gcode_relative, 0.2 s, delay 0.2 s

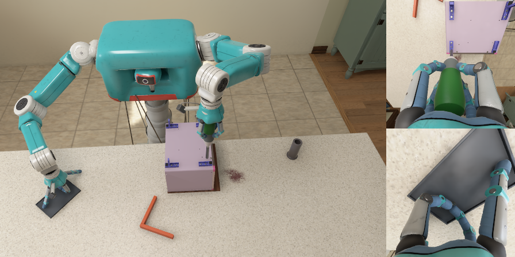R 511 -363 1, 1 0 -100, -57 -82 0, 0, tips 0 -6 110, 92 0 112, 0 6 110, -95 0 109. L 527 223 356, 1 0 -100, -71 -71 0, 28, tips 0 23 122, 21 0 123, 0 -18 122, -21 0 122. Base. Camera 1139 148 1088, -65 2 -76, 5 100 -1

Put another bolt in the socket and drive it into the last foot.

T1 G91 G1 X0.0 Y0.0 Z0.0 A0.0 B0.0 C0.0 S0.1
T1 M100 (thumb) 0.0 2.6 -1.3
T1 M100 (index) -2.4 0.0 1.6
T1 M100 (middle) 0.0 -2.1 -1.5
T1 M100 (ring) 4.0 0.0 3.4
T2 G91 G1 X0.0 Y0.0 Z0.0 A0.0 B0.0 C0.0 S13.0
T2 M100 (middle) 0.0 -1.0 1.0
